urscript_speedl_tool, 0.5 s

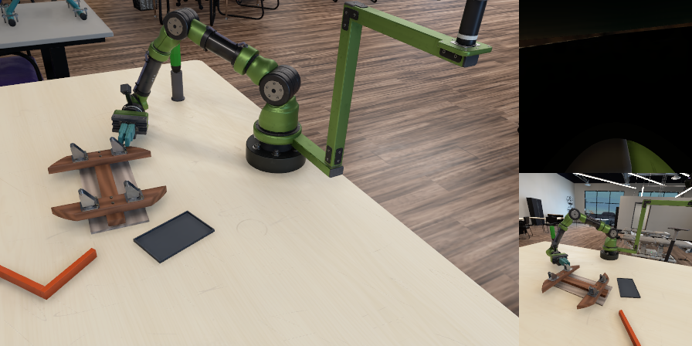R -342 611 1110, 5 5 -100, 99 9 6, 6. Camera 674, 2 54 84, 100 -3 0

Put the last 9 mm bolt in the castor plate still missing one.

speedl(in_tool([0.003, -0.003, 0.000, 0.00, -0.01, 0.11]), a=5)
rq_move(255)
